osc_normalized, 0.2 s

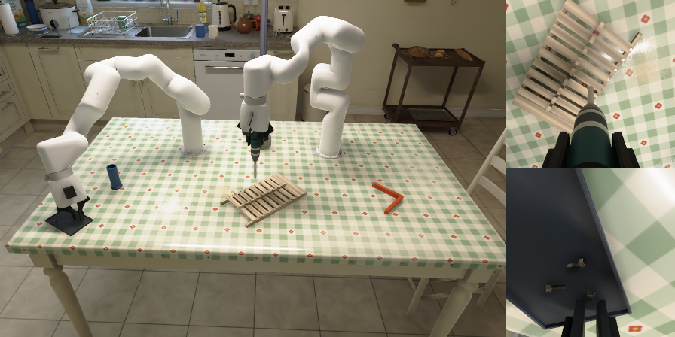R 591 -654 38, 24 21 -95, -66 75 0, 9. L 406 -19 262, 0 1 -100, -28 -96 -1, 34. Camera 1507 12 891, -82 -3 -57, -4 100 1

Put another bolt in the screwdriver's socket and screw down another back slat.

[0.004, 0.001, -0.018, 0.000, 0.000, 0.000, 0.78, 0.000, 0.000, 0.000, 0.000, 0.000, 0.000, 0.99]
